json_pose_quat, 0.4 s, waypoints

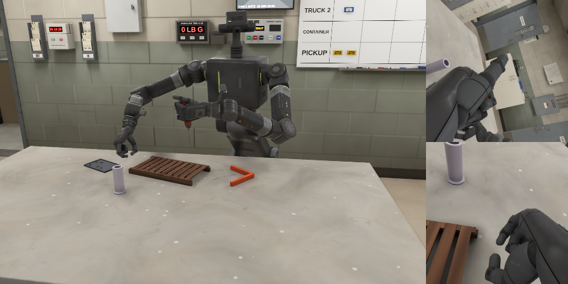R 586 -282 52, 6 36 -93, 96 -29 -5, 6, tips 18 32 107, 18 62 108, 7 44 74, -10 40 66, -22 39 60. L 567 -49 320, -13 -96 24, -96 19 23, 0, tips 68 -94 80, 22 -41 72, 5 -35 65, -11 -33 63, -28 -43 72. Base. Camera 1807 708 618, -86 -41 -31, -43 90 -1
{"right": {"position": [0.586, -0.282, 0.052], "rotation": [0.130, -0.793, -0.581, -0.133], "gripper": 0.006, "thumb": [0.018, 0.032, 0.107], "index": [0.018, 0.062, 0.108], "middle": [0.007, 0.044, 0.074], "ring": [-0.010, 0.040, 0.066], "little": [-0.022, 0.039, 0.060]}, "left": {"position": [0.567, -0.049, 0.320], "rotation": [0.650, 0.457, -0.415, 0.443], "gripper": 0.000, "thumb": [0.068, -0.094, 0.080], "index": [0.022, -0.041, 0.072], "middle": [0.005, -0.035, 0.065], "ring": [-0.011, -0.033, 0.063], "little": [-0.028, -0.043, 0.072]}, "base": [0.000, 0.000, 0.000]}

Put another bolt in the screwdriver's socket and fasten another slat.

{"right": {"position": [0.609, -0.332, 0.048], "rotation": [0.076, -0.919, -0.379, -0.075], "index": [0.017, 0.062, 0.108], "middle": [0.007, 0.043, 0.074]}, "left": {"position": [0.626, 0.041, 0.355], "rotation": [0.664, 0.512, -0.318, 0.443], "thumb": [0.065, -0.095, 0.080], "index": [0.023, -0.043, 0.068], "middle": [0.006, -0.037, 0.060], "ring": [-0.011, -0.034, 0.059], "little": [-0.028, -0.043, 0.071]}}
